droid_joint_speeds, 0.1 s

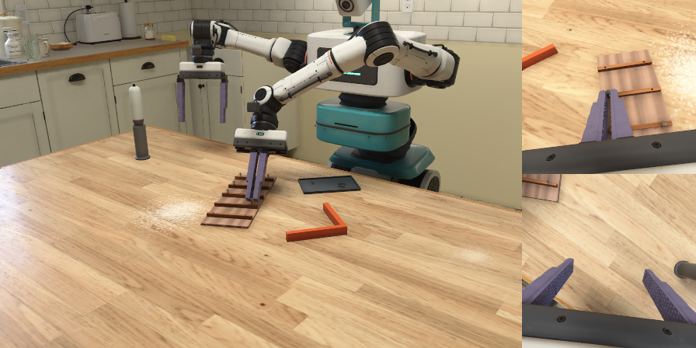R joints 137 73 -121 116 -76 83 13, 424 -328 889, 21 11 -97, 46 -89 0, 117. L joints 110 -4 -126 79 -104 70 115, 616 39 794, 61 29 -74, 45 -89 2, 6. Torso joints 204. Base. Camera 1455 799 1275, -71 -62 -35, -65 76 -3

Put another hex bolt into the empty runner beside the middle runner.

[0.00, 0.00, 0.00, 0.00, 0.00, 0.00, 0.00, 0.08, -0.02, -0.02, -0.01, -0.02, -0.01, -0.01, 0.01, 0.96, 0.000, 0.000, 0.000, 0.00]
